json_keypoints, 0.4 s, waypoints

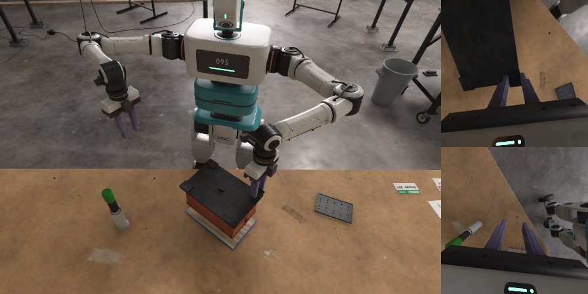R 399 -300 1038, 0 0 -100, -90 44 0, 42. L 496 215 971, 0 0 -100, -90 44 0, 31. Base. Camera 1069 207 1767, -67 -15 -72, -24 97 2
{"right": {"points": [399.6, -299.7, 1158.1, 427.1, -313.2, 1038.0, 371.5, -286.2, 1038.2]}, "left": {"points": [496.3, 215.1, 1090.5, 473.5, 226.5, 970.6, 518.9, 204.1, 970.5]}, "base": [0.0, 0.0, 0.000]}

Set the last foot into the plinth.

{"right": {"points": [399.6, -299.7, 1158.0, 427.0, -313.3, 1037.9, 371.4, -286.2, 1038.1]}, "left": {"points": [495.7, 215.5, 1085.8, 486.7, 220.0, 965.8, 504.7, 211.0, 965.8]}, "base": [0.1, 0.0, 0.000]}
